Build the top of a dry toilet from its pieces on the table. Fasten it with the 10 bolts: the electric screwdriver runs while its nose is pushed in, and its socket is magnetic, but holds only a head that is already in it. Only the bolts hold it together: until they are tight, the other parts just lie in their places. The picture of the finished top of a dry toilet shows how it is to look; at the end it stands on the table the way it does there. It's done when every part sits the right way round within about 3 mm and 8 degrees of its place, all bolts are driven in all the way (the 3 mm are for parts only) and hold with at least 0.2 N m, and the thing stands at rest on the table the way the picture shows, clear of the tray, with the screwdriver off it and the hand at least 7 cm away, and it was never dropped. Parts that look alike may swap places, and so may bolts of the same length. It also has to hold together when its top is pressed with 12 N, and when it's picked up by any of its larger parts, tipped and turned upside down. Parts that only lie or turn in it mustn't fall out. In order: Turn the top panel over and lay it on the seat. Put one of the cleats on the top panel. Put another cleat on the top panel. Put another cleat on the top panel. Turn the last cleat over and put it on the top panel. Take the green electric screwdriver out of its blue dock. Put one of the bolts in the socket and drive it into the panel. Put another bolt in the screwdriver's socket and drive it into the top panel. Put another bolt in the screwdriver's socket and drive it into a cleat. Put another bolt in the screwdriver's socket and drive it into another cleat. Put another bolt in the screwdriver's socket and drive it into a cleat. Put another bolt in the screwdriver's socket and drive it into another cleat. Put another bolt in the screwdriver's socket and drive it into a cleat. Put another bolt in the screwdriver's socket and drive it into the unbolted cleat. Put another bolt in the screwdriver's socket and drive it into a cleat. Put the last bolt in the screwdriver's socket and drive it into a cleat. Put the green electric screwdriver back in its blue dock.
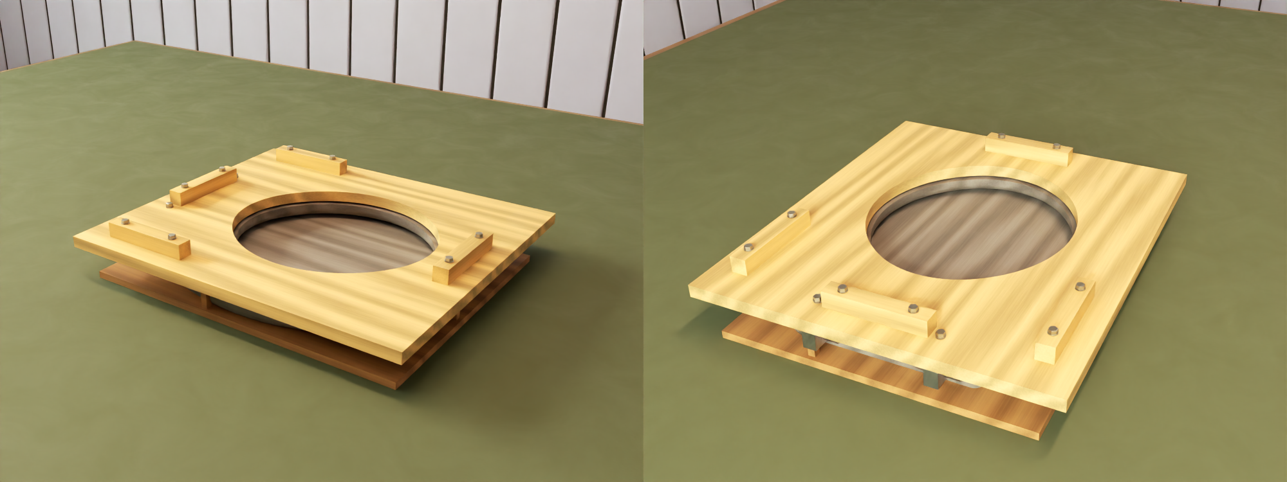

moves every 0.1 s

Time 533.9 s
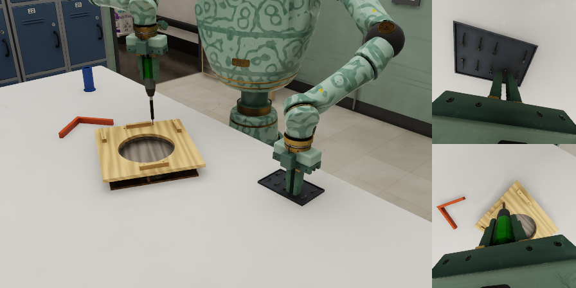C527 R450613570500600501597500474030e399552622 L549659486500600500571500429010e603571520

R500500500 L501504501
R500500500 L500503500
R500501500 L500502500
R500501501
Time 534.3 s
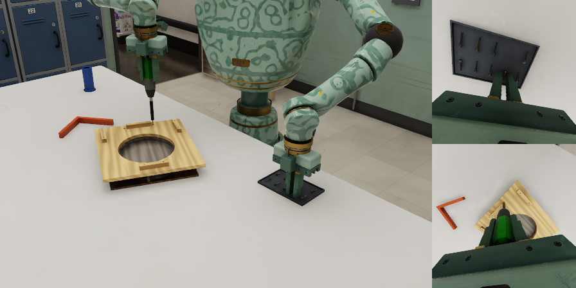C527 R450614570500600501597500474030e399553622 L549661486500600500571500429010e603572521

R500503501
R501503501
R501503500
R500502500
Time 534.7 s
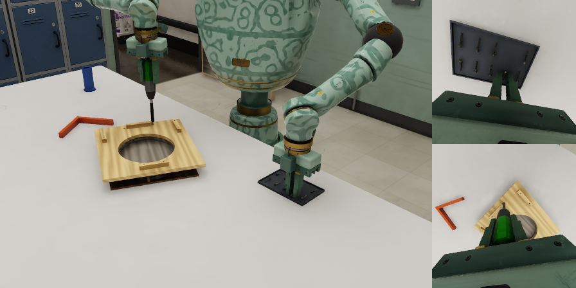C527 R450615570500600501597500474030e400554622 L549661486500600500571500429010e603572521

R500502500
hold
hold
hold
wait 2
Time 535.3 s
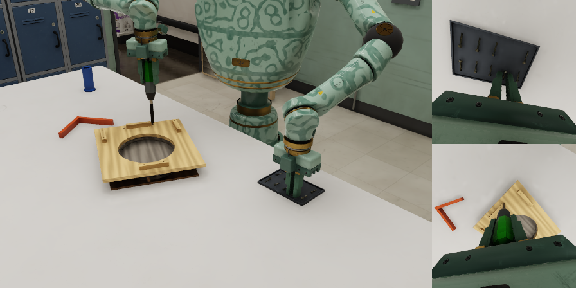C527 R450616570500600501597500474030e400554622 L549661486500600500571500429010e603572521

Re500496499 Le503516510
hold
hold
hold
L500500500
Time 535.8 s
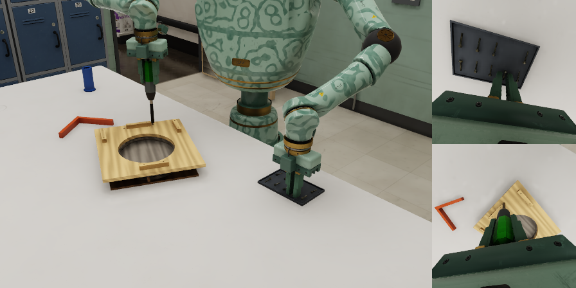C527 R450616570500600501597500474030e399553621 L549661486500600500571500429010e603576523

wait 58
L500500500500501500490
hold
L500500500500500500500
hold
hold
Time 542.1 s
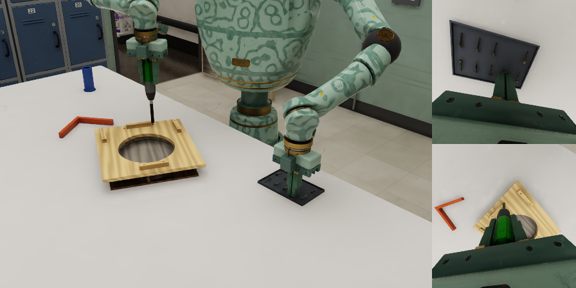C527 R450616570500600501597500474030e399553621 L549661486500600500570500429001e603576523

L500497501
R500501500 L500492501
R500502500 L499486501501499501500
R500503501 L497481502502497501500
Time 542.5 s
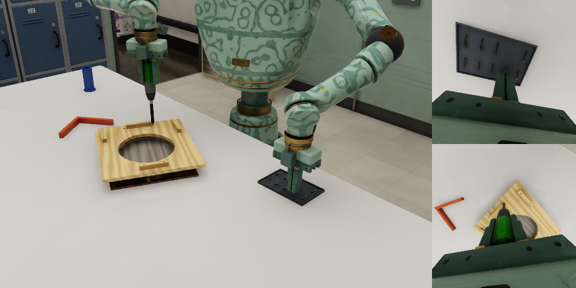C527 R450616570500600501597500474030e399553621 L549658487499600500571501429001e604575523

R500504501 L493479504504493502500
R500505501 L490480506506489502500
R500505500 L486484507509486503500
R500505500 L484488509510485503500
